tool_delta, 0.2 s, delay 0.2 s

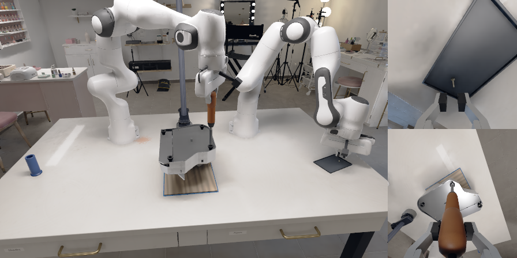R 58 304 814, 1 100 0, -44 0 -90, 35. L 699 656 948, 0 100 0, -86 0 51, 16. Camera 695, -1 47 88, 100 2 0

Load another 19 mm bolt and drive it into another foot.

R500500504500500500490 L501502506500500493496
